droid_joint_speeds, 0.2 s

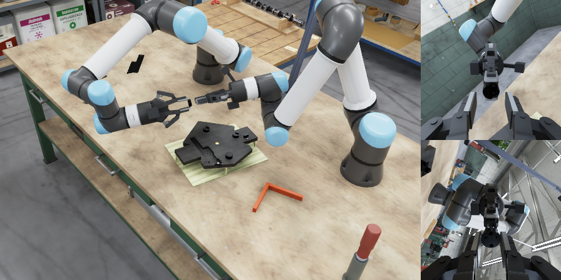R joints 8 51 61 9 52 -128, 500 -71 225, -85 49 17, -12 -51 85, 24. L joints 42 26 131 237 102 -28, 440 -36 239, 85 -50 -18, -51 -70 -49, 38. Camera 1241 849 1063, -53 -55 -64, -74 67 4

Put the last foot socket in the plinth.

[0.00, 0.00, 0.00, 0.00, 0.00, 0.00, 1.00, -0.02, 0.06, -0.10, -0.04, -0.02, 0.00, 0.56]
